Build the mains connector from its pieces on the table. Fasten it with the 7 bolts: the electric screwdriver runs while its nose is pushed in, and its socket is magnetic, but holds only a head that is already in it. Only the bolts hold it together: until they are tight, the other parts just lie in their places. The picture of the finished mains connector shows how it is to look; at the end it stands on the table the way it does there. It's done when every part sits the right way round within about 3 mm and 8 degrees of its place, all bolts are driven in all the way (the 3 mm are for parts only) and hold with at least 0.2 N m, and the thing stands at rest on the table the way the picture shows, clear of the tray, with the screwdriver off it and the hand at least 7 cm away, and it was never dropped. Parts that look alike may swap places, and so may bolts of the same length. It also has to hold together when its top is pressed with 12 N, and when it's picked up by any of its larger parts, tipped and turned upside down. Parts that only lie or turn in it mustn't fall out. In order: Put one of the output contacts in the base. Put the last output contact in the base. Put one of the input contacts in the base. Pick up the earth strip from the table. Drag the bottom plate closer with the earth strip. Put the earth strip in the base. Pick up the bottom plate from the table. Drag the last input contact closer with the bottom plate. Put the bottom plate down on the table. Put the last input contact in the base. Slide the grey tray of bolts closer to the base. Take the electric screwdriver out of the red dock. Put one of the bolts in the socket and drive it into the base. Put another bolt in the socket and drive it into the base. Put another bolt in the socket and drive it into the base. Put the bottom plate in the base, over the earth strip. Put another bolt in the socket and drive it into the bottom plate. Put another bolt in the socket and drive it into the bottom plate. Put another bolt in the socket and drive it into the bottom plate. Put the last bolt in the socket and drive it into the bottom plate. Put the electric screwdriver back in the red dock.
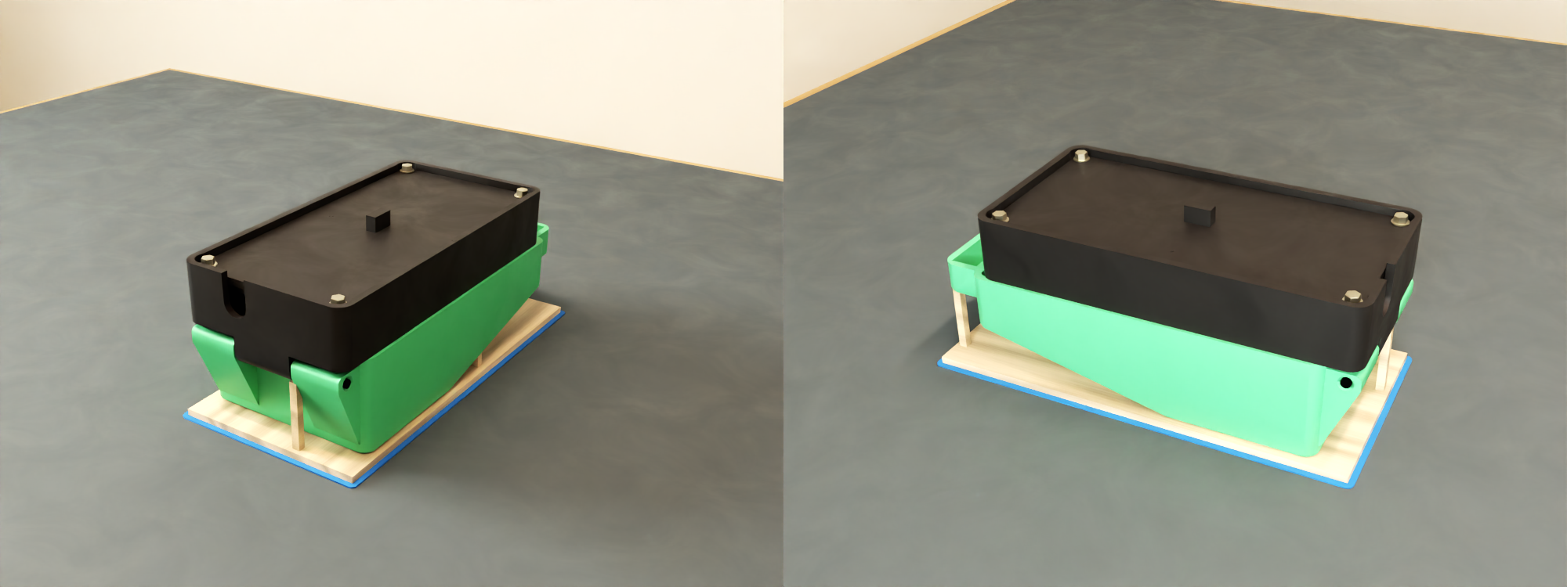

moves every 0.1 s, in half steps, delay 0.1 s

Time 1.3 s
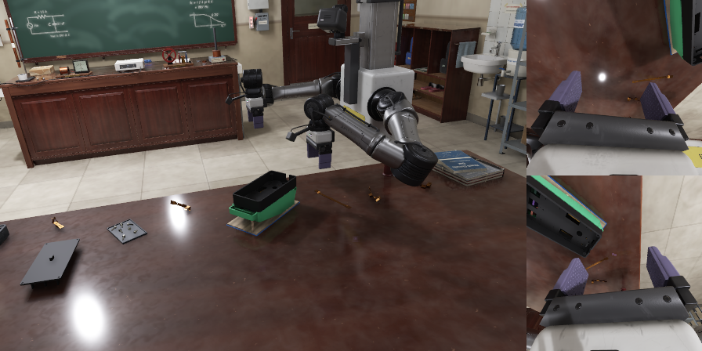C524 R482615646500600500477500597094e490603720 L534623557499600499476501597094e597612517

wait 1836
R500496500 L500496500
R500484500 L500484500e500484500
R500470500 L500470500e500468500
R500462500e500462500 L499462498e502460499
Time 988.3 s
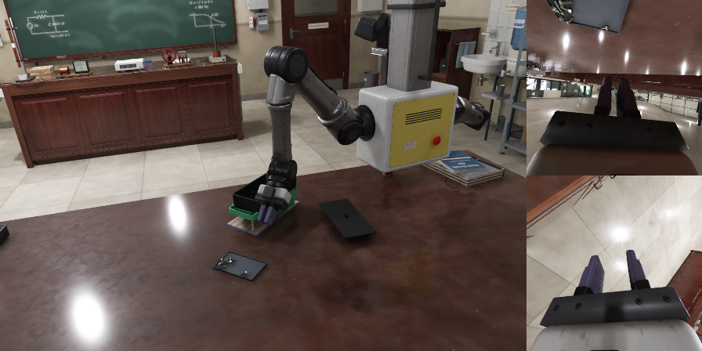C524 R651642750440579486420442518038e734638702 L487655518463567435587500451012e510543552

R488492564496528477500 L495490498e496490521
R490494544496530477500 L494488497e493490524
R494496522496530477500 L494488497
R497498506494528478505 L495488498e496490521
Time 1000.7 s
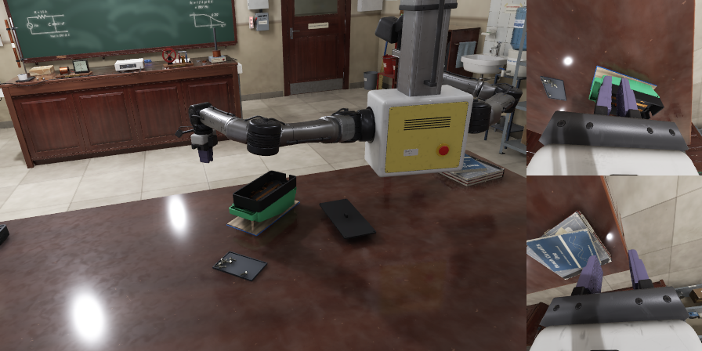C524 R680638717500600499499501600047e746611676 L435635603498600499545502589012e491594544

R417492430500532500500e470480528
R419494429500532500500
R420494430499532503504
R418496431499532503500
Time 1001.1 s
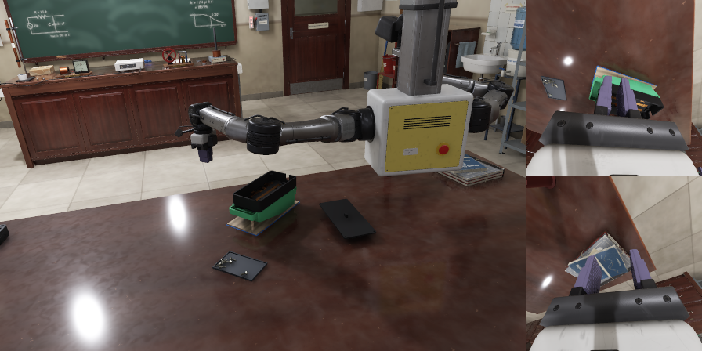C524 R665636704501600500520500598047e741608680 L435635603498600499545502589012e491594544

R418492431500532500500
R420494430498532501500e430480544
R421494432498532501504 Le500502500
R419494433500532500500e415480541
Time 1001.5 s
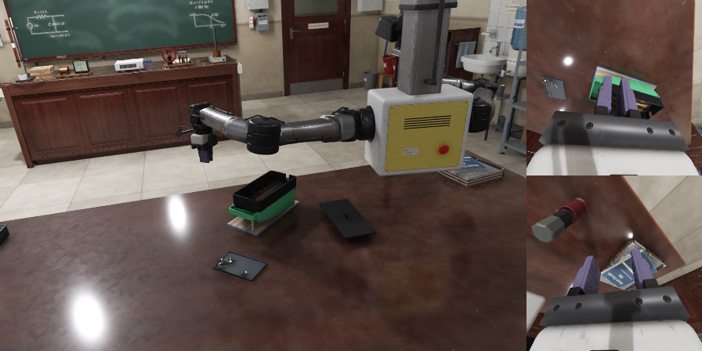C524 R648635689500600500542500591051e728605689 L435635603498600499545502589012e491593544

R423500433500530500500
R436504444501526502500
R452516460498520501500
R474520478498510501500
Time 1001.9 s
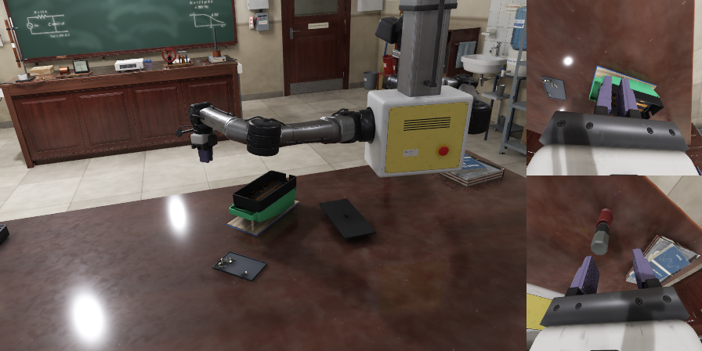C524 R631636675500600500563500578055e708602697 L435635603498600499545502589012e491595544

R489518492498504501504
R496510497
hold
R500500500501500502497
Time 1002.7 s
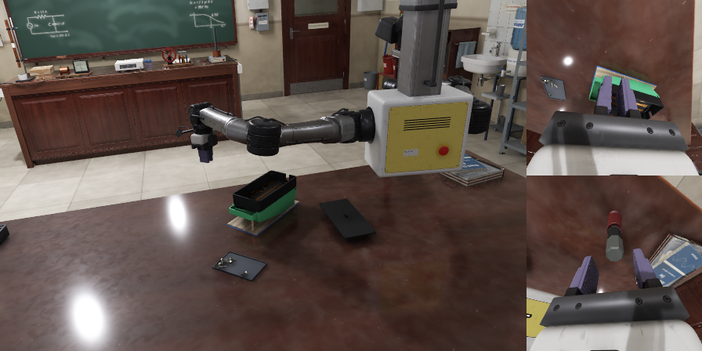C524 R629639673499600500565501576056e706604698 L435635603498600499545502589012e491595544

hold
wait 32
R500502500500502500497
R500506500500508500500
R500514500500514500490
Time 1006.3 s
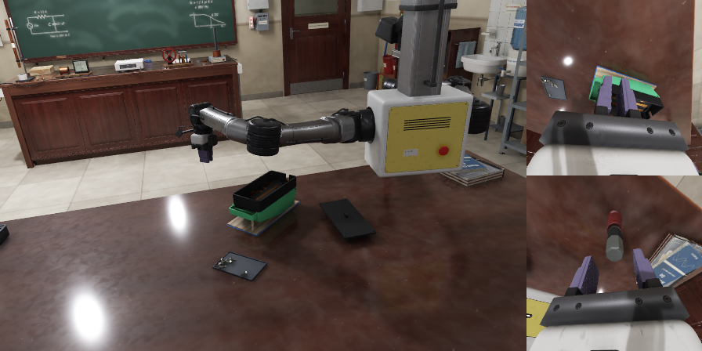C524 R629639673499600500566501576056e706604698 L435635603498600499545502589012e491595544

R498522501500522500500
R498528501500526500496
R500534500500522500500
R500540500500514500500
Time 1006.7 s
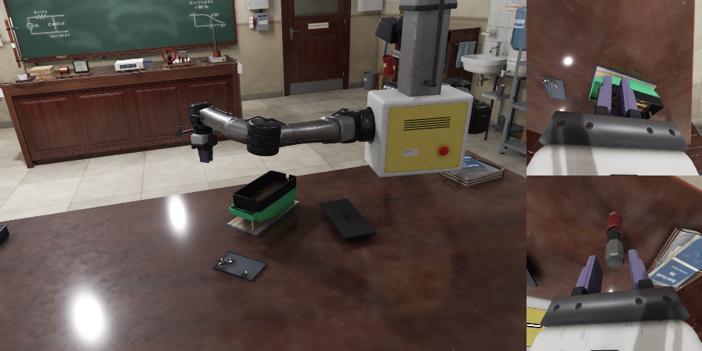C524 R629644673500600500577501564043e706607698 L435635603498600499545502589012e491595544

R500544500
R500544500
R500534500
R500520500
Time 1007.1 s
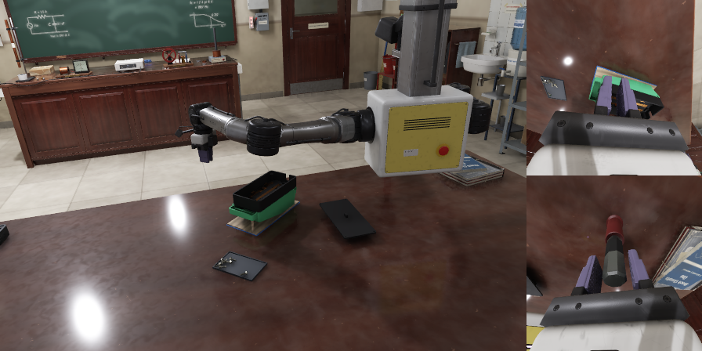C524 R629653673500600500580501560043e707613698 L435635603498600499545502589012e491595544

R500508500
hold
R500500500500500500460
R500500500500500500460
R500500500500500500460
hold
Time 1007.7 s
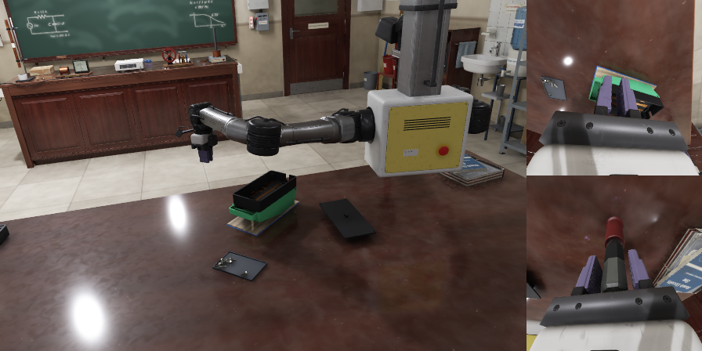C524 R629655673500600500580501560043e707614698 L435635603498600499545502589012e491595544

hold
R500500500500500500466
hold
hold
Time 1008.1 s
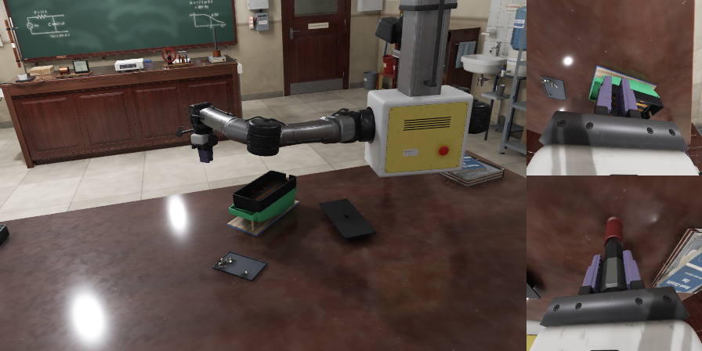C524 R629655673500600500580501560029e707614698 L435635603498600499545502589012e491595544

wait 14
R499496498
R499488498
R497472499
R498458501
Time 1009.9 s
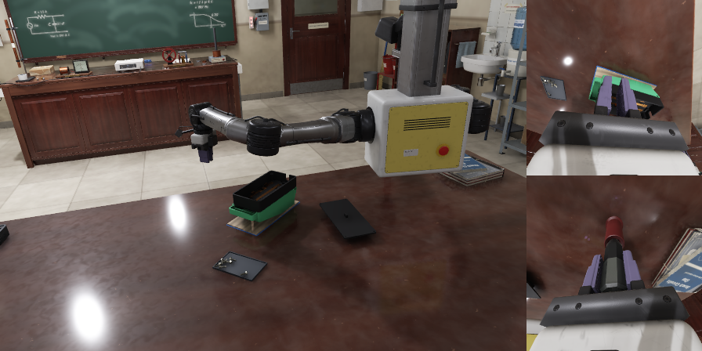C524 R629653673500600500580501560029e707612698 L435635603498600499545502589012e491595544

R499444503
R501434502
R501426502
R501420502
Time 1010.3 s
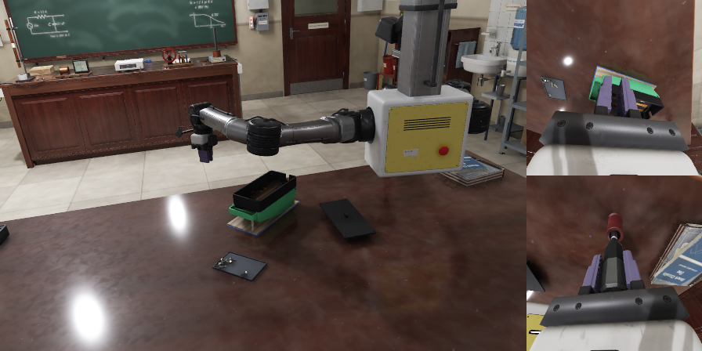C524 R629641673500600500580501560029e706603698 L435635603498600499545502589012e491595544

R500420500
R502424499
R500442500
R500460500
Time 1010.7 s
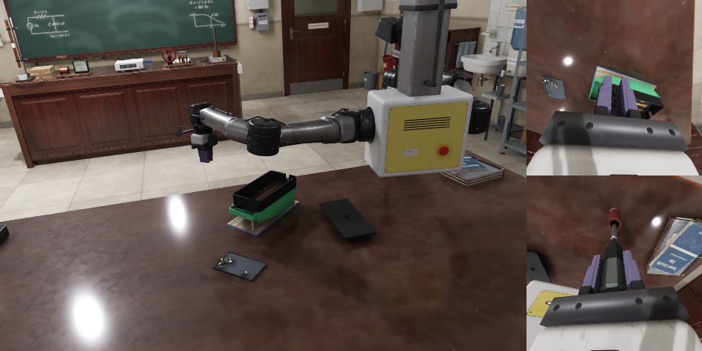C524 R629627673500600500580501560029e706595697 L435635603498600499545502589012e491595544

R500480500
hold
R500498500
hold
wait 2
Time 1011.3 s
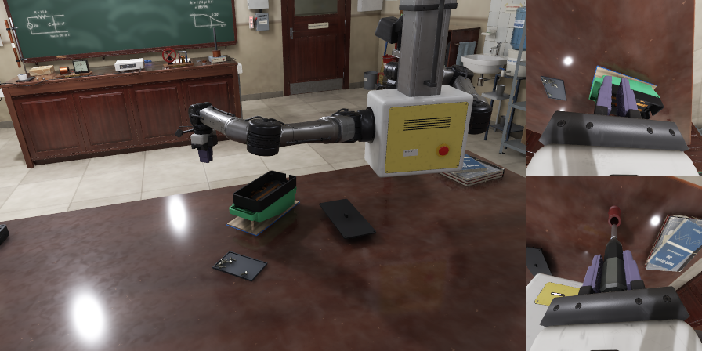C524 R629621673500600500580501560029e705592697 L435635603498600499545502589012e491595544

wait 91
R500494500 L500496500e500490500
R500482500 L500482500e500478500
R500470500e502468499 L500470500e500466500
R498466501 L500468500e500466500
R500474500 L500476500
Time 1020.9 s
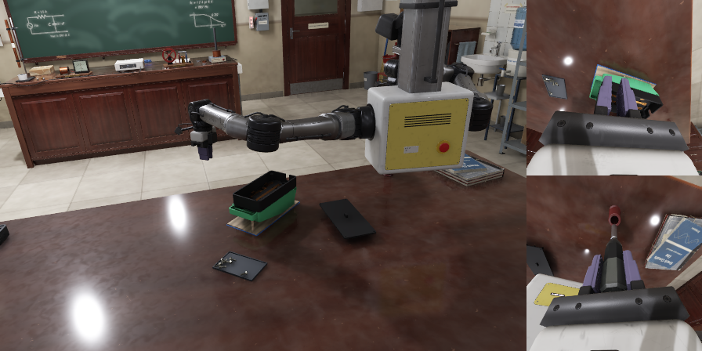C524 R629618673500600500580501560029e705588697 L435632603498600499545502589012e491590544

hold
hold
hold
hold
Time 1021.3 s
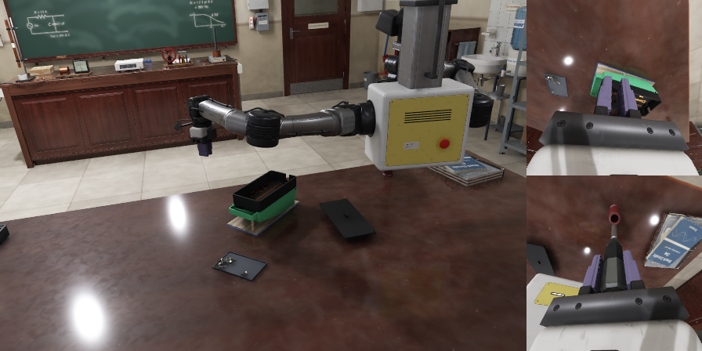C524 R629615673500600500580501560029e705585697 L435629603498600499545502589012e491588544

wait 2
B500500501
B500500505
B500500512
B500500521
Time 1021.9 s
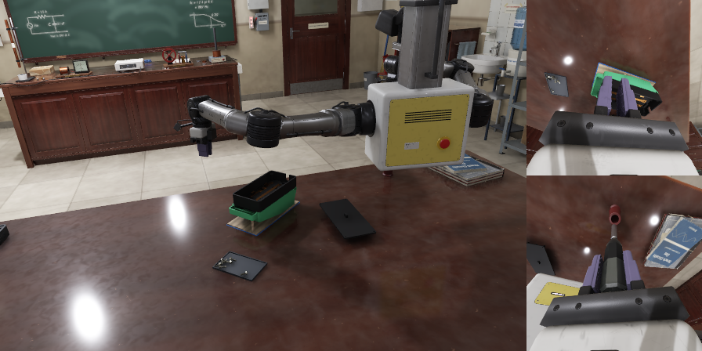C524 R628615673500600500579501562029e704585698 L435629600498600499543502590012e492588542

B500500529
B500500536
B500500544
B500500551
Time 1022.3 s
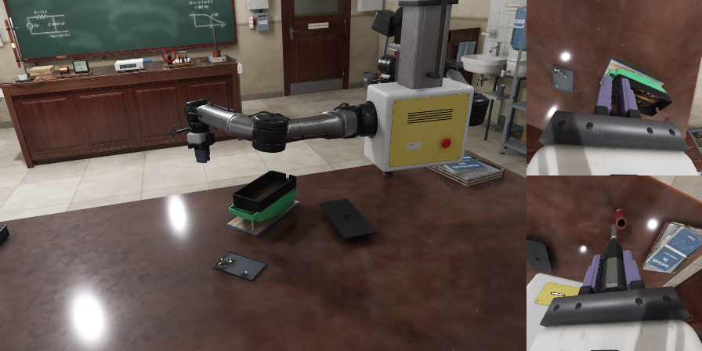C524 R621615673500600499573501568029e696585703 L435629584498600499536502593012e496588533

B500500557
B500500562
B500500568
B500500572
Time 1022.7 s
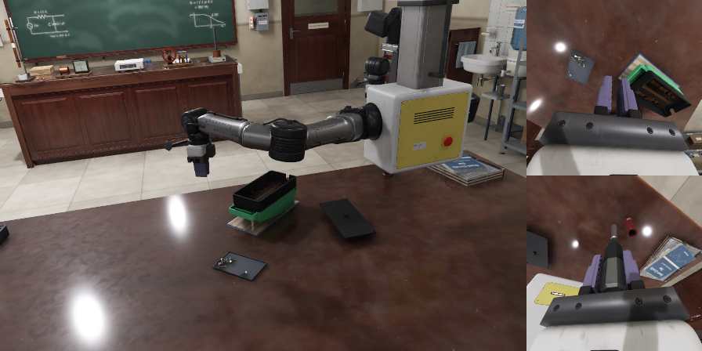C524 R605615671500600499558501581029e671585716 L441629546499600498516502599012e512588507

B500500576
B500500579
B500500582
B500500584
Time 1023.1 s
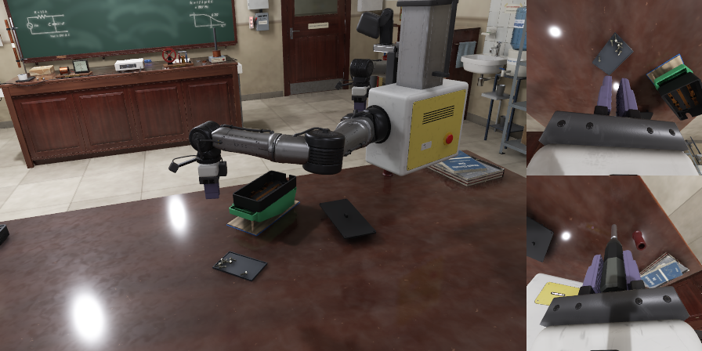C524 R588615664500600499538501593029e642585724 L456629505499600498493502600012e535588483

B500500585
B500500585
B500500584
B500500583
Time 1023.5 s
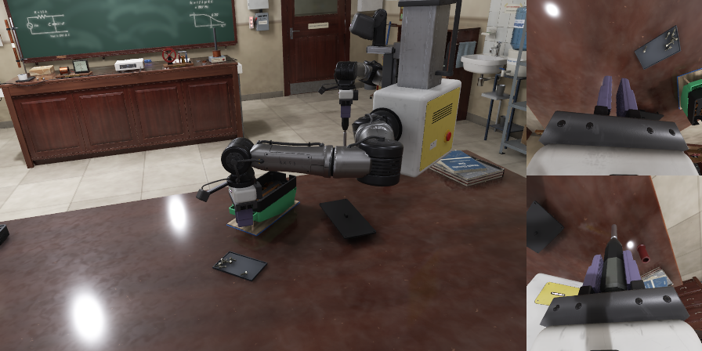C524 R573615654500600499516501599029e617585725 L480629470499600498471502596012e558588468

B500500581
B500500578
B500500574
B500500570
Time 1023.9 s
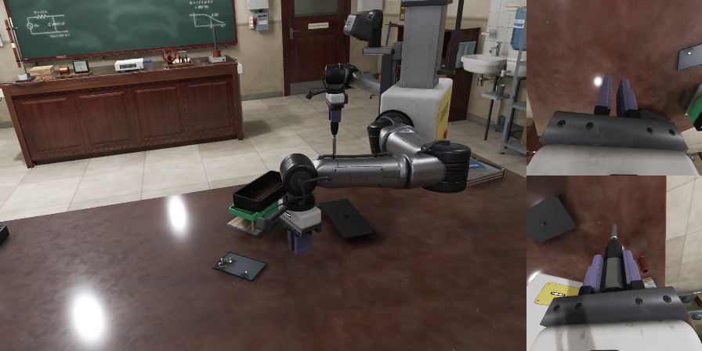C524 R560615641500600499493501600029e586585719 L513629440500600498449502586012e590588456

R498498501 B500500565
B500500559
B500500553
B500500547
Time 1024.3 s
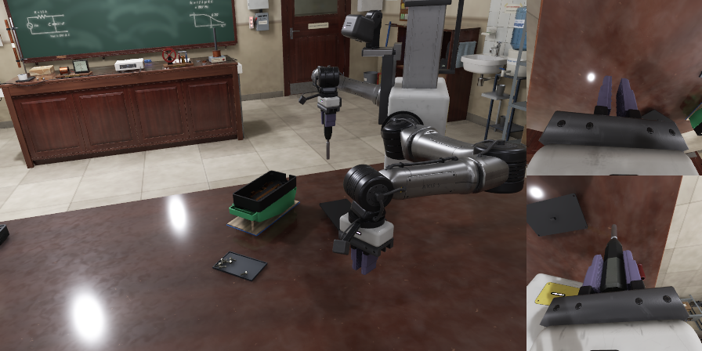C524 R552615628500600499474501597029e562585709 L544629422500600498434502575012e617588452

R501498502498500501500 B500500540
B500500532
B500500524
B500500516
